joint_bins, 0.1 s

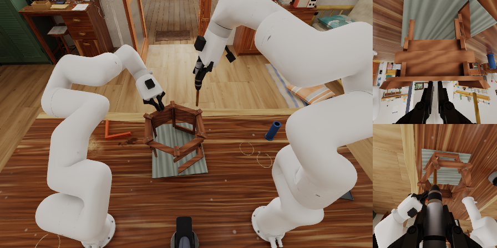R joints -91 -13 101 87 33 90 91, 507 -76 403, -5 35 -94, -98 -17 -1, 29. L joints 14 47 -10 64 43 115 40, 533 102 200, -69 -47 -54, 56 -83 1, 10. Camera -83 -3 804, 64 -2 -77, -4 -100 0

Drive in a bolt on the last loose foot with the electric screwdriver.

130 129 127 131 127 125 128 1 128 128 128 128 128 128 128 30
